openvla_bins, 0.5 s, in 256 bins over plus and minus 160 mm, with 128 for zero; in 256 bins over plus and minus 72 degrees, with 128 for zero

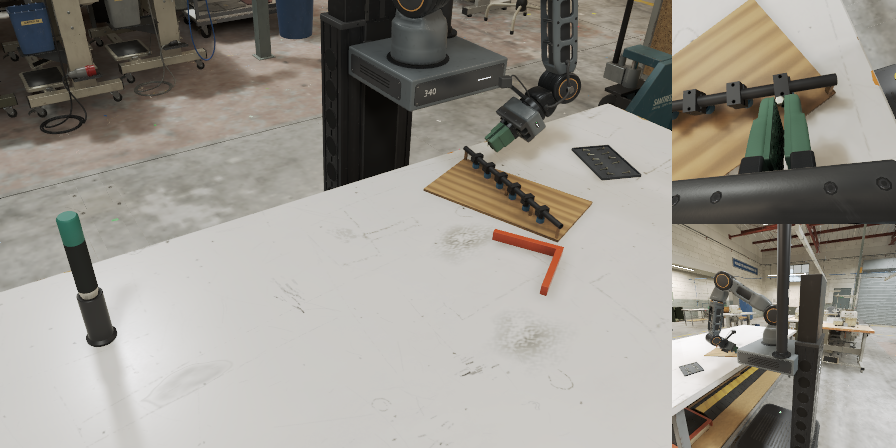R 359 -186 1445, -75 66 9, -37 -52 77, 6. Base. Camera 732, -1 -82 -57

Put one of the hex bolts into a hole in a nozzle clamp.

117 137 128 128 128 128 0 128 128 128
